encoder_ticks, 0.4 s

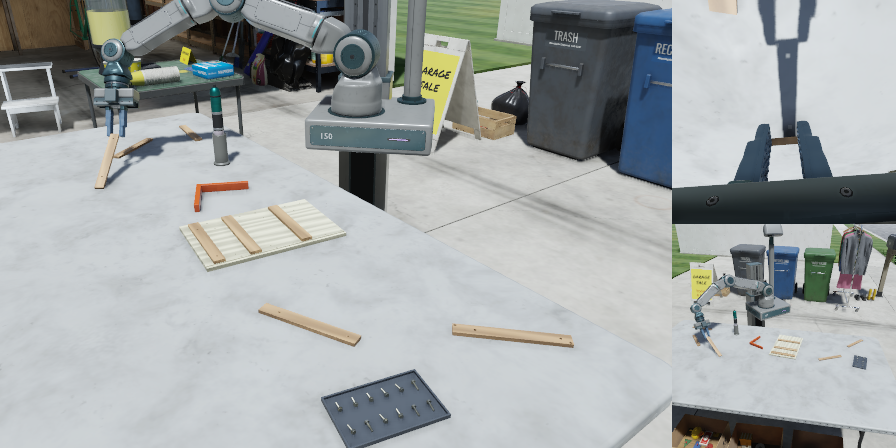R joints 94 65 24 58 8 61 -96, 247 -653 101, 47 8 -88, -16 99 0, 23. Torso joints 514. Base. Camera 1607 221 556, -88 -16 -44, -18 98 0
3117,2788,2320,2706,2140,2739,955,23,514,0,0,2048

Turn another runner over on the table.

2990,2790,2162,2705,2003,2700,1078,18,514,0,0,2048
